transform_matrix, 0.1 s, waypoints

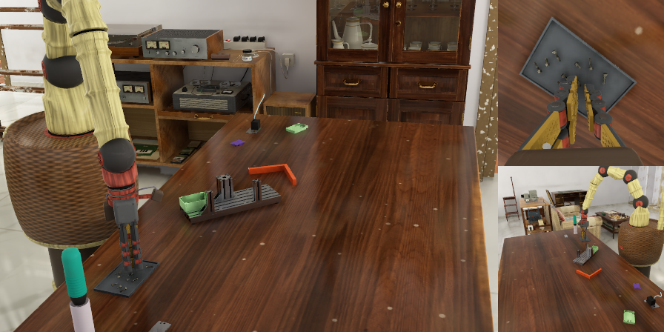R 404 -407 35, 3 -5 -100, -55 83 -6, 10. Base. Camera 1052 -1520 809, -27 88 -39, 96 27 -4
matrix: -0.834 -0.551 0.031 0.404 -0.552 0.832 -0.050 -0.407 0.002 -0.059 -0.998 0.035; gripper: 0.010
base: 0.000 0.000 0.000

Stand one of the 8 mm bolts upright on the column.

matrix: -0.825 -0.565 0.031 0.404 -0.566 0.823 -0.051 -0.407 0.004 -0.060 -0.998 0.034
base: 0.000 -0.001 0.000
